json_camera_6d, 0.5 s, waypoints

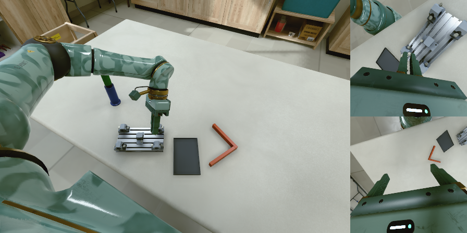R 310 9 167, 0 61 80, -87 -40 30, 110. L -74 49 620, -12 93 34, -42 -36 83, 8. Base. Camera 605, 0 -61 -79
{"right": {"position": [0.310, 0.009, 0.167], "rotation": [-0.499, 0.690, -0.525, -0.867, -0.396, 0.303], "gripper": 0.110}, "left": {"position": [-0.074, 0.049, 0.620], "rotation": [-0.898, 0.043, -0.439, -0.424, -0.356, 0.833], "gripper": 0.008}, "base": [0.000, 0.000, 0.000]}

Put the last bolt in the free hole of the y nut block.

{"right": {"position": [0.310, 0.010, 0.167], "rotation": [-0.499, 0.690, -0.525, -0.867, -0.396, 0.304], "gripper": 0.110}, "left": {"position": [-0.123, 0.030, 0.643], "rotation": [-0.511, 0.059, -0.857, -0.840, -0.243, 0.484], "gripper": 0.000}, "base": [0.000, 0.000, 0.000]}
